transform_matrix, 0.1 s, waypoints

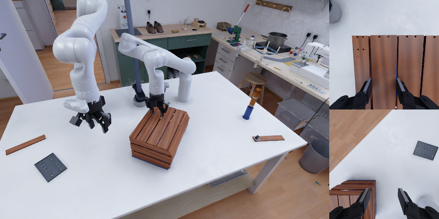R 471 -280 303, 0 0 -100, -67 -74 0, 59. L 340 16 186, -2 2 -100, 68 73 0, 48. Camera 1016 -216 807, -71 29 -64, 36 93 3
right matrix: 0.738 -0.675 0.005 0.471 -0.675 -0.738 -0.005 -0.280 0.007 0.000 -1.000 0.303; gripper: 0.059
left matrix: -0.732 0.681 -0.020 0.340 0.681 0.732 0.021 0.016 0.029 0.002 -1.000 0.186; gripper: 0.048

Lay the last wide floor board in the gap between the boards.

right matrix: 0.734 -0.679 0.009 0.472 -0.678 -0.734 -0.020 -0.279 0.020 0.009 -1.000 0.303
left matrix: -0.731 0.682 -0.016 0.339 0.682 0.731 0.019 0.015 0.025 0.003 -1.000 0.185; gripper: 0.039
